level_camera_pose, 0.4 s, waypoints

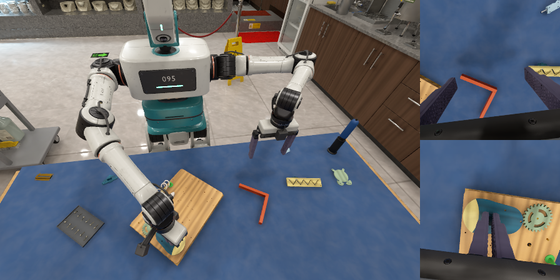R -118 713 188, -1 100 -1, -84 0 55, 7. L 247 591 479, 0 100 0, 99 0 16, 128. Base. Camera 768, 2 73 68, 100 -2 0
R471678297499600499416500555007 L562648370500600500599500516128 B500500500

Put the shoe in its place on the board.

R471681297500600499416500554000 L562648370500600500599500515128
